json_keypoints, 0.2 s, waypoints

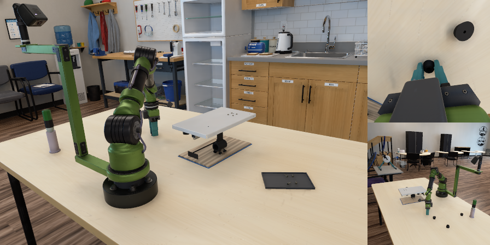R 403 311 775, 0 0 -100, 50 87 0, 29. Camera -481 -666 1258, 71 63 -32, 65 -76 -6
{"arm": {"points": [402.9, 311.5, 894.8, 390.4, 289.9, 774.9, 415.0, 332.3, 774.7]}}

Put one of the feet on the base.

{"arm": {"points": [403.0, 311.5, 895.8, 391.4, 291.7, 775.9, 414.0, 330.6, 775.7]}}
